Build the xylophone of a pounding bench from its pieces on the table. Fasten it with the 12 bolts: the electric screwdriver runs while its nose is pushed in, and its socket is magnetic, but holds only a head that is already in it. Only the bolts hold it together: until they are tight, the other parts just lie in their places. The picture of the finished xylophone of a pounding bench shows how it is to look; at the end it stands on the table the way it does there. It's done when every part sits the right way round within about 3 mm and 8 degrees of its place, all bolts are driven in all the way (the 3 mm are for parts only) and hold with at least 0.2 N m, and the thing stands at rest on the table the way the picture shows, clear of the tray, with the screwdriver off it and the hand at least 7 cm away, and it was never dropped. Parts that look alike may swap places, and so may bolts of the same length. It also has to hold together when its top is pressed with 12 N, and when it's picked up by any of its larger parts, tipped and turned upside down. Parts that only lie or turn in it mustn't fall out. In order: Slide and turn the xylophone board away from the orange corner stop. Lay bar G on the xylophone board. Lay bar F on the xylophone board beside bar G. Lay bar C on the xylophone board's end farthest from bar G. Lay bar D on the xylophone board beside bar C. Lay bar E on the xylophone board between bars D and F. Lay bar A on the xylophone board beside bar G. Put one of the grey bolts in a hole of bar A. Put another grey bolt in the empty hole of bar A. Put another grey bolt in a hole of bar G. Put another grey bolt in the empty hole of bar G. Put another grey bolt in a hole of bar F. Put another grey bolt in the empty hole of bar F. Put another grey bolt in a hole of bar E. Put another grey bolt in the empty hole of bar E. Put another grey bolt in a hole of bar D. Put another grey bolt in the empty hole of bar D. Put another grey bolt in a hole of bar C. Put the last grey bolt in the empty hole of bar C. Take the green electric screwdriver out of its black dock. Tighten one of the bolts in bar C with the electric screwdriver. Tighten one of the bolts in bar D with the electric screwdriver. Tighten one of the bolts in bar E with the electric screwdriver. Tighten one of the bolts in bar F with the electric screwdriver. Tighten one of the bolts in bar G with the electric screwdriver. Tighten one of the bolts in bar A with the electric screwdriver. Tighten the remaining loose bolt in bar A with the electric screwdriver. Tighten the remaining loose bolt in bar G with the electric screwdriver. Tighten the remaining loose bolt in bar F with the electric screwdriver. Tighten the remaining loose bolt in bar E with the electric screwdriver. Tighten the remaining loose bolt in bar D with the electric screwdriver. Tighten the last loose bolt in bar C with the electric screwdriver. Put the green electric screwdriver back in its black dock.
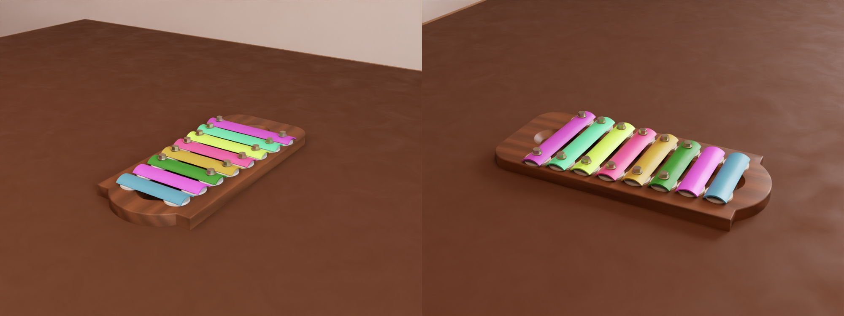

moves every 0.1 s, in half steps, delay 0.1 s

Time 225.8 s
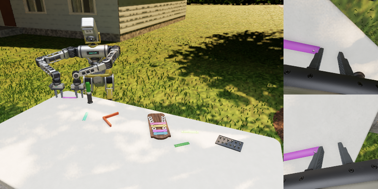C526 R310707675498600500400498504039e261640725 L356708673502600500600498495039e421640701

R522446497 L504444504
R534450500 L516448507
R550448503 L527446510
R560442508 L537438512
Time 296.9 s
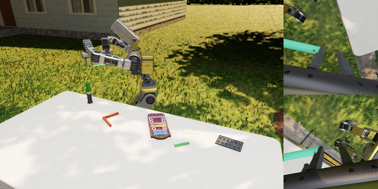C526 R420651742502600502592498539038e431611811 L379651724499600499408498461039e408612661

R489498489 L510500497504498496500 B481501433
R486498488497498504500 L509500493 B483501438
R485498484497496505500 L508500488501498496500 B484501443
R484498483499496504500 L507500486501496496500 B485501449
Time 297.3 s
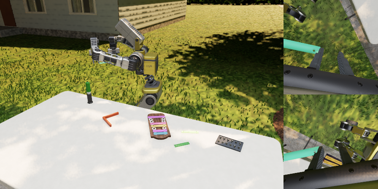C526 R434651753501600501597498523038e457610819 L390651743499600499403499477039e407613675

R483498484499496504500 L506500486 B487500455
R483498485499494504500 L505500484503496495500 B489500461
R482500485499494504500 L505500483501496496500 B491500468
R481500484498494505500 L504500481500496496500 B493500475
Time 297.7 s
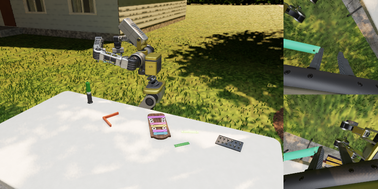C526 R442651758502600502599498515038e473610820 L398651751499600499401498485039e407613681

R480498482498494505500 L502500480500496496500 B495500482
R479498481499494503500 L501500478502494495500 B497500489
R478498481499494503500 L503500477502494495500 B498500497
R477498480498494505500 L502500475502494495500 B494500507
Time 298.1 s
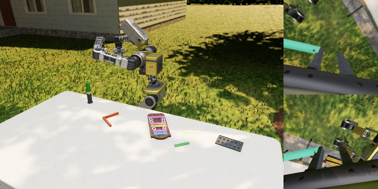C526 R443651756502600501599497516038e475610818 L399651749499600500401499484039e406613679

R477498478498492505500 L501500473500494496500 B486500518
R477498473498492505500 L503498468501492497500 B476500528
R479498472498492505500 L502498464503492497500 B467499538
R480498471498490505500 L504498466502492495500 B459498547
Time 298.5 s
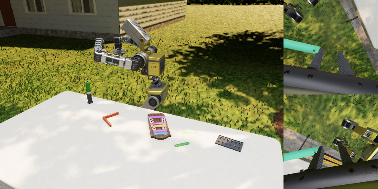C526 R446651742502600501595498530038e472610807 L403651728499600499405499469039e416614659

R481498471498490505500 L506498468501492496500 B453498556
R483498472497492505500 L507498470501494497500 B447497563
R484496473499494504500 L509498473503494497500 B442496569
R489496476497494505500 L512498481503496495500 B438496573
